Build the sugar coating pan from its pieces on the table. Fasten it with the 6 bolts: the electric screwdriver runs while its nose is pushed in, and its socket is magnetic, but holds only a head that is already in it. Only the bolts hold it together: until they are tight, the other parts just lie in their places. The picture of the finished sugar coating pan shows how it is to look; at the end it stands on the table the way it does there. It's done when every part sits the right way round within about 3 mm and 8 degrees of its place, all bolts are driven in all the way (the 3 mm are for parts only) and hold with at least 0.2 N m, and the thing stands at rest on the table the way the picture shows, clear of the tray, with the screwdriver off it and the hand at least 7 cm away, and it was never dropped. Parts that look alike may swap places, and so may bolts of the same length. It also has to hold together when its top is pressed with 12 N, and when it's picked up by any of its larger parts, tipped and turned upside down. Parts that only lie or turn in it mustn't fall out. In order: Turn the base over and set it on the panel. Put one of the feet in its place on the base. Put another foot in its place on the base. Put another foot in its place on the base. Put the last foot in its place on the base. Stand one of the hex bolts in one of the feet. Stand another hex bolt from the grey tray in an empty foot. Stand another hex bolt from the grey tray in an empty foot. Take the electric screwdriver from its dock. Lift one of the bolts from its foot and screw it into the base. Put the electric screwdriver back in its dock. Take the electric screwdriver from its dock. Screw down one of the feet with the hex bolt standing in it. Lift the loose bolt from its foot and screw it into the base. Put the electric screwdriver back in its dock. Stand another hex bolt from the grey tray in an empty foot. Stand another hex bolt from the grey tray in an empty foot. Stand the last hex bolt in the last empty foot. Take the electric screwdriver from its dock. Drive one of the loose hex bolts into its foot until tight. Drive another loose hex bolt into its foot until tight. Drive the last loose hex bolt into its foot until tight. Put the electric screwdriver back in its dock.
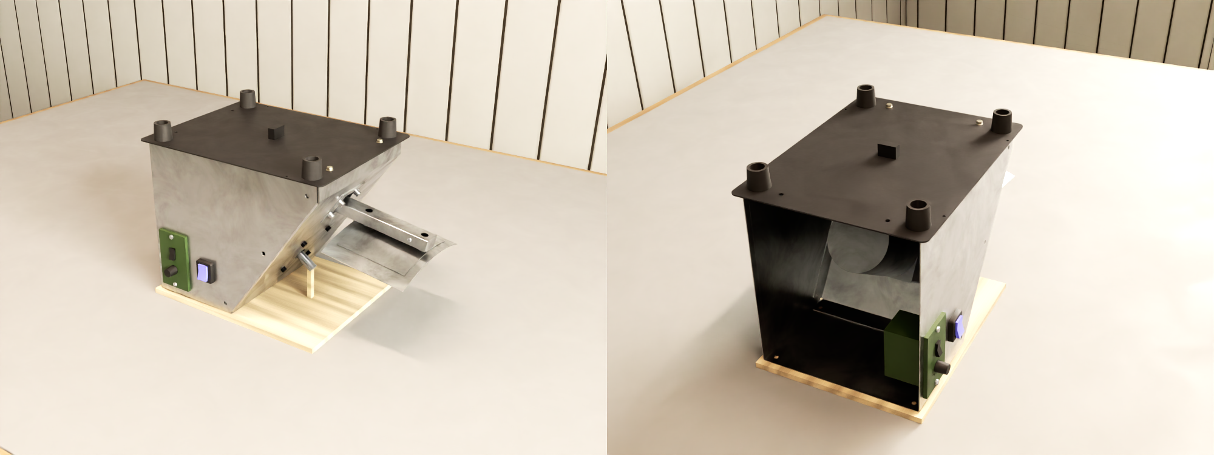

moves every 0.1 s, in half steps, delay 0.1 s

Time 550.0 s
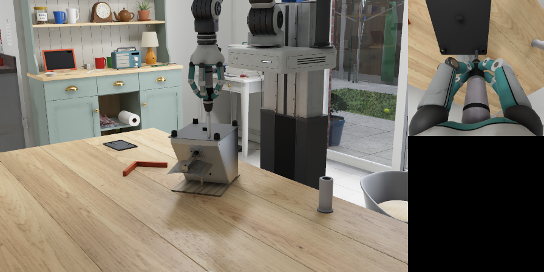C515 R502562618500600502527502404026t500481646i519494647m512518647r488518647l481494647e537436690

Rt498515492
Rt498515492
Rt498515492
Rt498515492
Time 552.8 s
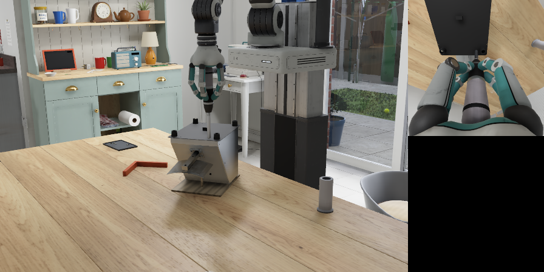C515 R502563618500600501527501404026t500481646i519494647m512518647r488518647l481494647e537436690

Rt498515491l528511480
Rt498515491
Rt498515491
Rt498515492
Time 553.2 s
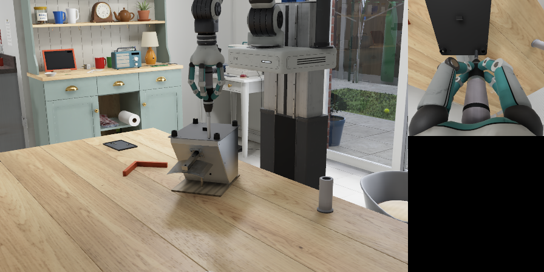C515 R502562618500600502527502404026t500481646i519494647m512518647r488518647l481494647e537436690

Rt498515492
Rt498515492
Rt498515491
Rt498515491r521477480
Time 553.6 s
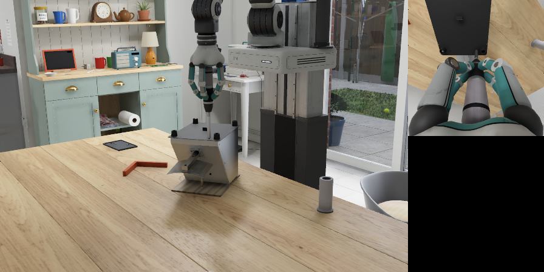C515 R502562618500600502527501404026t500481646i519494647m512518647r488518647l481494647e537436690

Rt498515491
R499500504t498515492i475510483
R499504504t498515492
R501506503t498515492
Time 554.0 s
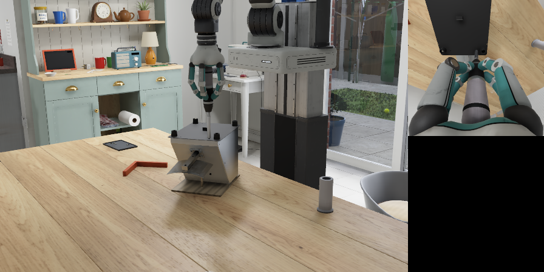C515 R502562618500600501527501404026t500481646i519494647m512518647r488518647l481494647e537436690

R501506503t498515492
Rt498515492
R501506503t498515492
Rt498515492
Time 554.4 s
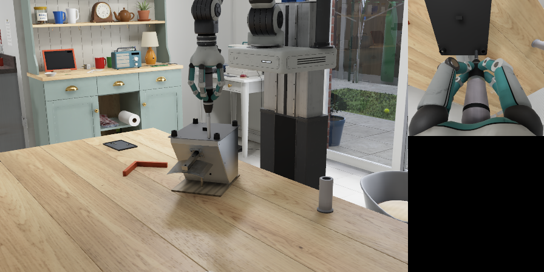C515 R502563618500600502527501404026t500481646i519494647m512518647r488518647l481494647e537436689

Rt498515492
R501506506t498515492
Rt498515492
Rt498515492
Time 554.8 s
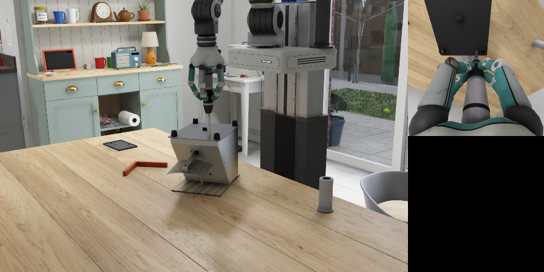C515 R502563618500600502527501404026t500481646i519494647m512518647r488518647l481494647e537437689

Rt498515492
R501506503t498515492
Rt498515492
Rt498515492
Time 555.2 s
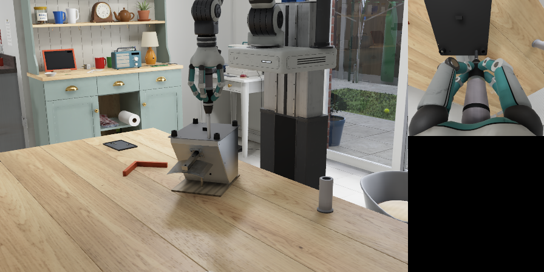C515 R502563618500600502527501404026t500481646i519494647m512518647r488518647l481494647e537437689

R501506506t498515492
Rt498515492
Rt498515492l528511481
Rt498515492
